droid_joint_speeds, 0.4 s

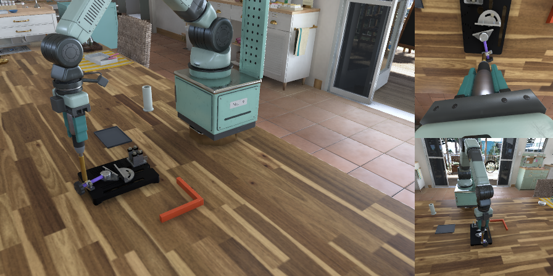R joints -10 43 4 92 -4 44 3, 522 84 192, 2 1 -100, -22 98 0, 34. Camera 705 935 613, -51 -71 -47, -81 58 1

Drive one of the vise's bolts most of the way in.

[0.00, -0.01, 0.00, 0.01, 0.00, 0.00, 0.00, 1.00]
